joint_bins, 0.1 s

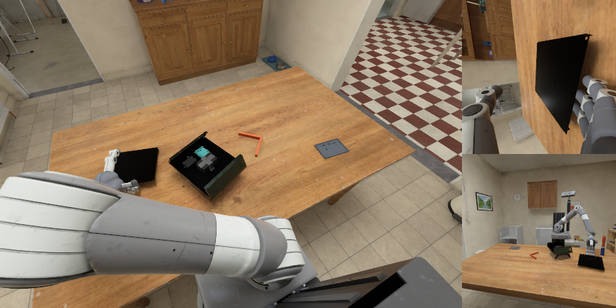R joints -75 42 -25 112 -94 47 -49, 585 346 115, 84 -22 -50, -49 12 -86, 140, tips 0 -82 176, 30 89 178, 0 81 179, -30 81 178. Torso joints 673. Base. Camera 8 125 775, 56 -26 -79, -42 -91 0

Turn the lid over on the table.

128 128 128 128 128 128 128 214 128 129 128 128 128 128 128 130 128 128 129 128 128 128 128 128
